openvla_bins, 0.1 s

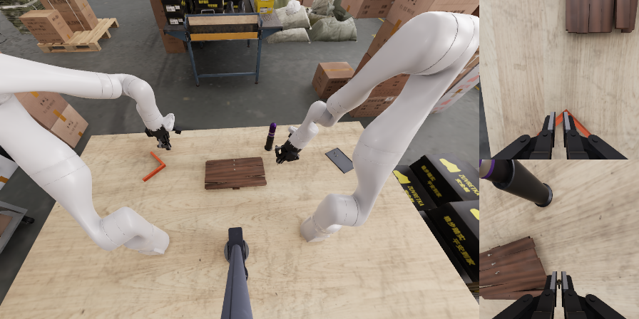R 203 1 867, -31 52 80, 92 36 12, 6. L -350 -70 849, 0 56 83, 8 83 -56, 11. Camera 814, 0 -56 -83

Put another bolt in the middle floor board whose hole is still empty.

118 130 127 136 113 115 0 128 128 128 128 128 128 32
